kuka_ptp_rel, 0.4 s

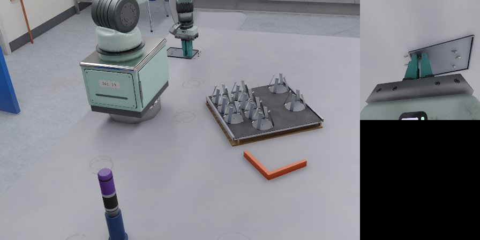R joints -72 65 21 90 -38 33 33, 29 494 21, 0 0 -100, -99 14 0, 11. Camera 714 -1230 812, -34 78 -52, 93 36 -7

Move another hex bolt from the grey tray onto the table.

PTP_REL {A1 -0.14, A2 0.30, A3 -0.24, A4 0.03, A5 -0.11, A6 -0.39, A7 0.14}
